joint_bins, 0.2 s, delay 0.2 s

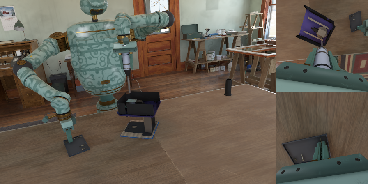R joints 76 38 -103 82 97 -74 145, 493 -243 15, 0 0 -100, -97 -25 0, 2. L joints 111 28 -95 102 138 -108 88, 454 96 329, 0 -1 -100, -34 -94 1, 36. Torso joints 341. Base. Camera 1404 -90 537, -91 22 -34, 27 96 -9

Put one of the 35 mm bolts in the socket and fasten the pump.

131 132 129 134 130 126 129 0 131 127 129 127 132 126 126 61 128 128 128 128
